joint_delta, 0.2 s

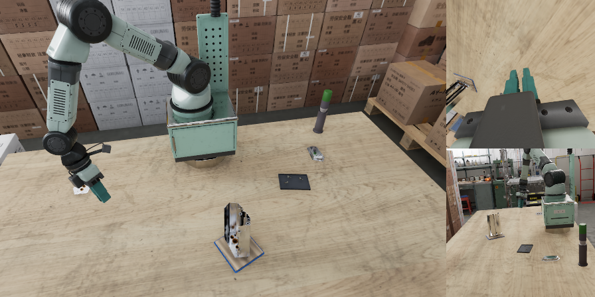R joints 58 45 0 112 32 36 -39, 281 -349 122, 20 27 -94, -70 -63 -33, 11. Camera 903 -67 800, -75 13 -65, 18 98 -1

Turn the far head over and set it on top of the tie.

R576508509492495495419500
